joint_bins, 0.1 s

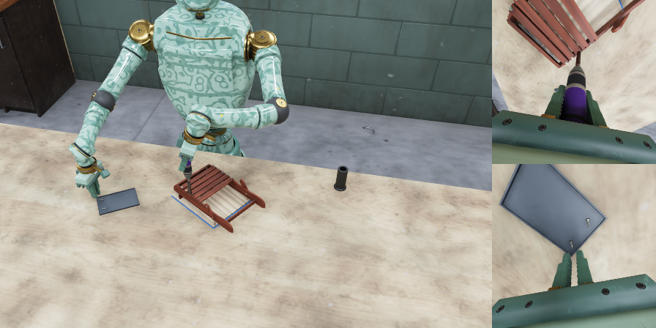R joints 56 23 -37 59 78 -114 147, 587 -286 38, 0 0 -100, 100 -6 0, 10. L joints 77 24 -64 85 112 -106 3, 545 60 207, 3 -34 -94, 100 8 1, 32. Torso joints 313. Base. Camera 1659 533 1214, -74 -17 -65, -22 98 0

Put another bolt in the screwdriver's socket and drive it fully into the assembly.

128 128 128 128 128 128 128 24 129 129 127 130 127 128 133 1 128 128 128 128
